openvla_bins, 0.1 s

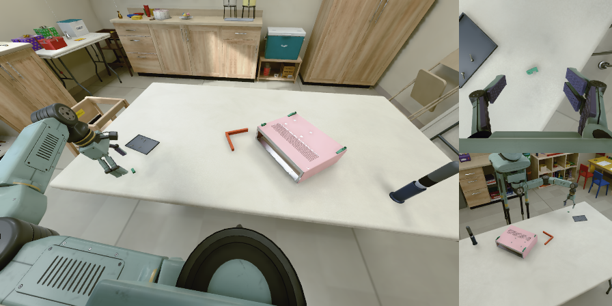R -443 41 633, 23 57 79, 35 70 -62, 100. Base. Camera 578, 0 -66 -75

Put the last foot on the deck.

127 128 129 128 128 128 212 128 128 128
